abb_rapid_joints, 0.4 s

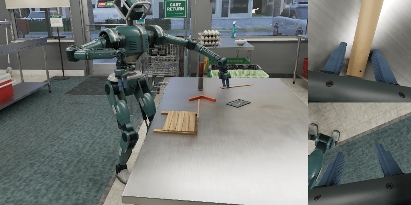R joints 62 75 -65 119 83 -91 13, 373 -335 173, -1 0 -100, 50 -87 -1, 56. L joints 60 63 -84 54 78 -59 64, 471 612 14, 9 22 -97, 92 -38 0, 46. Torso joints 402. Base. Camera 1776 -1292 631, -72 62 -32, 66 75 -2
T_ROB_R: MoveAbsJ [61.9,75.1,-65.3,119.2,82.8,-91.2,12.6], vmax, fine, tool0;
T_ROB_R: g_MoveTo 56.4;
T_ROB_L: MoveAbsJ [60.3,63.5,-84.2,54.1,78.1,-58.6,63.8], vmax, fine, tool0;
T_ROB_L: g_MoveTo 45.8;
Set_torso [401.6];
Set_base [0.0,0.0,0.0];

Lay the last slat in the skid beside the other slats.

T_ROB_R: MoveAbsJ [61.9,75.0,-65.3,119.1,82.8,-91.3,12.7], vmax, fine, tool0;
T_ROB_L: MoveAbsJ [60.0,63.3,-84.2,53.8,78.2,-58.1,63.1], vmax, fine, tool0;
T_ROB_L: g_MoveTo 5.8;
